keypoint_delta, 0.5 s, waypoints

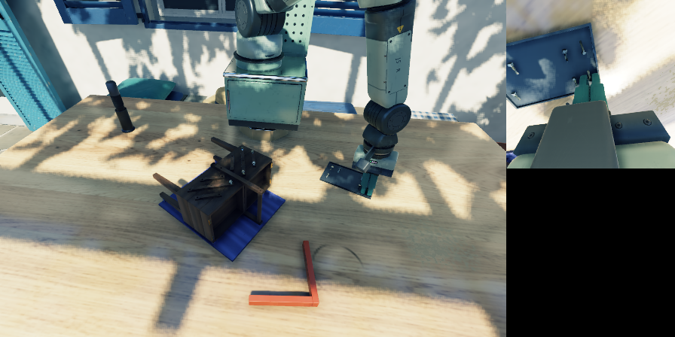R 327 484 467, 10 99 -9, 84 -14 -52, 6. Camera 502, 1 66 75, 100 -1 0

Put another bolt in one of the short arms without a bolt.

R454408500456492460440494459
